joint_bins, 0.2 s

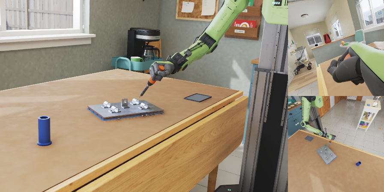R joints -13 33 94 -1 87, 525 -320 188, 71 51 -49, 69 -63 35, 0, tips 35 64 102, 20 38 68, 6 37 67, -10 34 61. Torso joints 808. Base. Camera 1667 365 466, -81 -54 -25, -57 82 5

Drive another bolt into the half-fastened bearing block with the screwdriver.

119 141 129 150 162 0 128 128 128 128 128 128 128 128 128 128 128 128 128 128 128 128
